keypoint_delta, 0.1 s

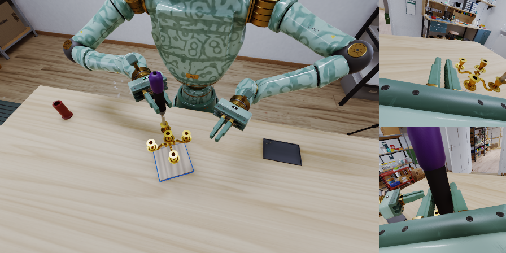R -77 406 354, 53 0 -85, -85 0 -53, 29. L 79 474 294, -60 10 -79, -80 0 60, 9. Base. Camera 690, 0 82 57, 100 0 0

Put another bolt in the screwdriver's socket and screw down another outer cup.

R502500499477501486524501515 L500500500496500503504500497 B500500500
